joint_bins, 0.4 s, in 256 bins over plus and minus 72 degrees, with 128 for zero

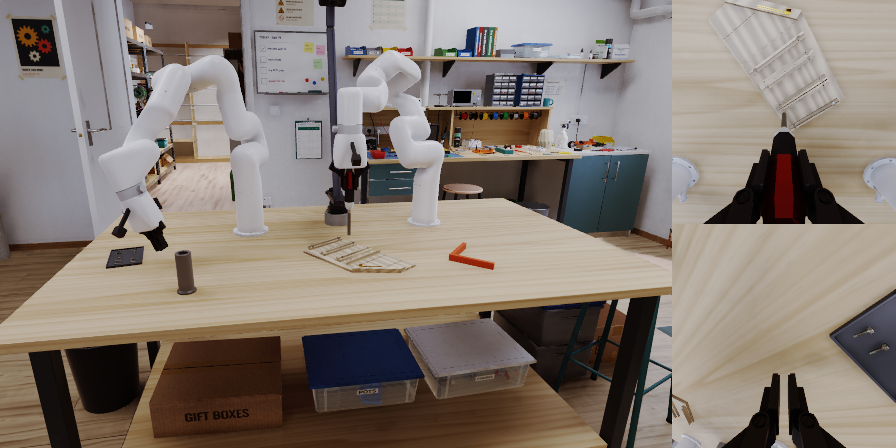R joints 69 -14 -121 138 0 51 -16, 306 -591 823, 0 34 -94, -59 -76 -27, 8. L joints -20 -37 67 130 36 71 29, 272 -11 976, 0 1 -100, 0 -100 -1, 28. Camera 1562 -283 1245, -94 17 -30, 17 98 0

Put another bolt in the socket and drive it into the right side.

138 125 110 123 106 111 179 26 128 128 128 128 128 128 128 0
